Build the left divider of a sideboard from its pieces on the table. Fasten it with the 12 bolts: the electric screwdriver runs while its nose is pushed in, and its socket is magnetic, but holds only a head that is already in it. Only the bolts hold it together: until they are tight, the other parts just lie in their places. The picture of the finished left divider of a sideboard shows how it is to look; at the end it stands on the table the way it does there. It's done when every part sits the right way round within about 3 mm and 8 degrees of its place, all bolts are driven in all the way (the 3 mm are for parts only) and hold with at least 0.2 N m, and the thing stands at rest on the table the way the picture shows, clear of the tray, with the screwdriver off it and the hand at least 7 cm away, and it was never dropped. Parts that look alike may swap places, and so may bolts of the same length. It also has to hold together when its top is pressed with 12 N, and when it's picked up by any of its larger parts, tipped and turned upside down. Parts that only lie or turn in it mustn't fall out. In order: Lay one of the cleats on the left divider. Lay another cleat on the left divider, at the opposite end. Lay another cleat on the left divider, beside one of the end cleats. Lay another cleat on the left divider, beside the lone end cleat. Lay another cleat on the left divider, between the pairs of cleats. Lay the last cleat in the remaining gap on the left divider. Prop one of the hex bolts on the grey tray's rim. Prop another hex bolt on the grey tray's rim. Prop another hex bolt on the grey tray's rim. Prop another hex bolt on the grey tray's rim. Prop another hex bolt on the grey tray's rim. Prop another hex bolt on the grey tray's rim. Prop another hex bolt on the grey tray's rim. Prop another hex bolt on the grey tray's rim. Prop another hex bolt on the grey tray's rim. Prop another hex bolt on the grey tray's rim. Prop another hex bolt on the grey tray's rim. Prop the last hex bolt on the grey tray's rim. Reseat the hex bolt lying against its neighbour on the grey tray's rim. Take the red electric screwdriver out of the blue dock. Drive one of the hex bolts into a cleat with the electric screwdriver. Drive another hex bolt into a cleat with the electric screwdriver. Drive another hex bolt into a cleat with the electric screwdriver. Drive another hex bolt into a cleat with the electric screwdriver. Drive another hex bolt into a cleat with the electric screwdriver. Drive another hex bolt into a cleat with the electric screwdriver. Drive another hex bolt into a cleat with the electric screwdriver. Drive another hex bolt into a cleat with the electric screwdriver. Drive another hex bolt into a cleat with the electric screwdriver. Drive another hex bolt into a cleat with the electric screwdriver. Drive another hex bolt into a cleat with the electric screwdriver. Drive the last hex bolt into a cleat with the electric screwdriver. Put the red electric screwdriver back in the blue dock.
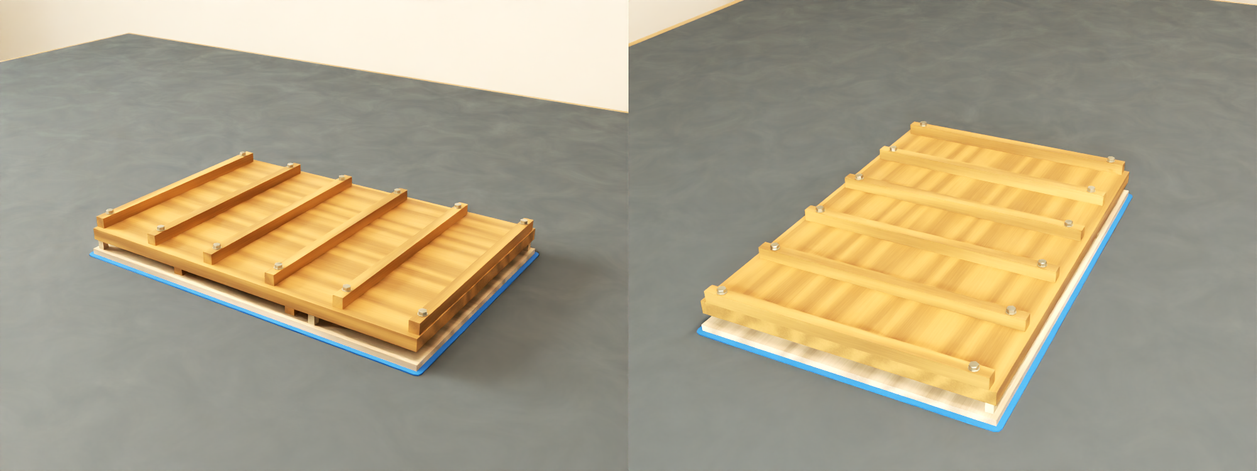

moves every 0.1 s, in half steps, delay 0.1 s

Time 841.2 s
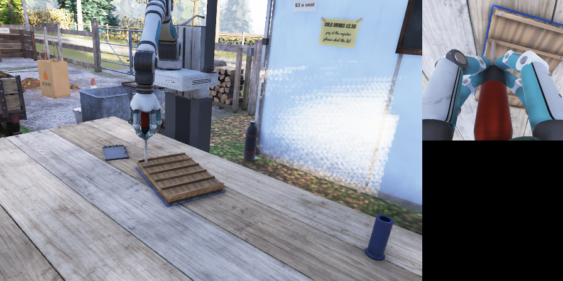C520 R447593509499600498599501483021t500481645i519494645m511515645r490514645l484494646e447478598

Rt502522486m485474479
R499496503t502522486
Rt502522486
Rt502522486
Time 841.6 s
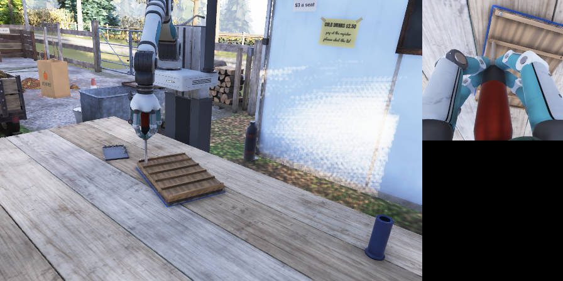C520 R447593509499600498599501483021t500481645i519494645m511515645r490514645l484494646e447478598

R501500502t502522486
R503504501t502522486
R503506501t502522486
R501506504t502522486
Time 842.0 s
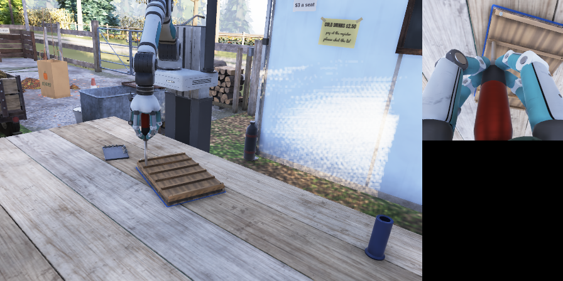C520 R447594509499600498599501483021t500481645i519494645m511515645r490514645l484494646e447478598

R499506504t502522486
R499508504t502522485
R499508503t502522486
Rt502522486
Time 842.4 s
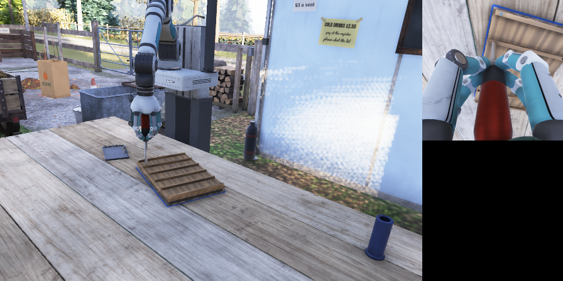C520 R447595509499600498599501483021t500481645i519494645m511515645r490514645l484494646e447479598

R499506504t502522486m484473478l525508483
R498506505t502522486
Rt502522486m485474479
R499508504t502522486m486475480l525507483
